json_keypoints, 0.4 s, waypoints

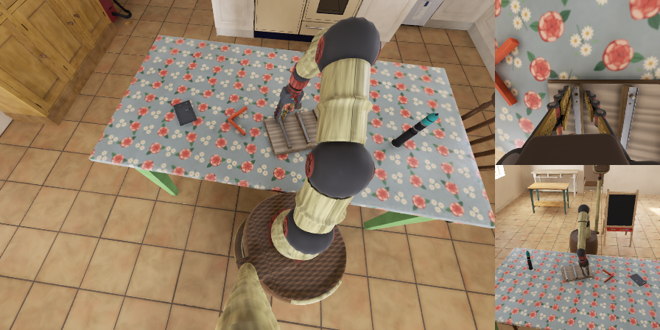R 585 -196 806, 2 18 -98, -9 -98 -18, 30. Base. Camera 34 170 1623, 38 -13 -92, -31 -95 0
{"arm": {"points": [583.2, -218.1, 923.6, 587.8, -171.5, 810.2, 583.2, -220.9, 801.0]}, "base": [0.0, 0.0, 0.000]}

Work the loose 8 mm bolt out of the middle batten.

{"arm": {"points": [582.2, -218.3, 926.8, 586.8, -171.8, 813.4, 582.3, -221.1, 804.2]}, "base": [-0.1, -0.2, 0.000]}
